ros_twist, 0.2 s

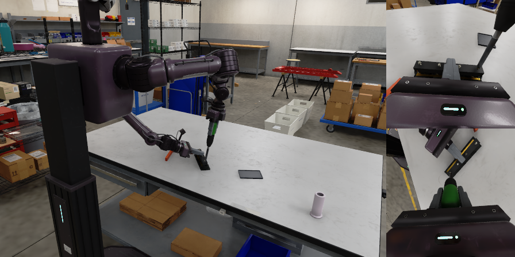R 508 -275 209, -8 14 -99, 100 0 -8, 34. L 542 -197 55, 65 -67 -35, -72 -69 0, 0. Base. Camera -655 -905 719, 79 50 -35, 54 -84 2

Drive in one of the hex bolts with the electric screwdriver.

right_twist: {linear: {x: -0.001, y: 0.002, z: -0.012}, angular: {x: 0.00, y: 0.00, z: 0.00}}
right_gripper: {position: 0.018}
left_twist: {linear: {x: 0.000, y: 0.000, z: 0.000}, angular: {x: 0.00, y: 0.00, z: 0.00}}
left_gripper: {position: 0.000}
cmd_vel: {linear: {x: 0.000, y: 0.000}, angular: {z: 0.00}}
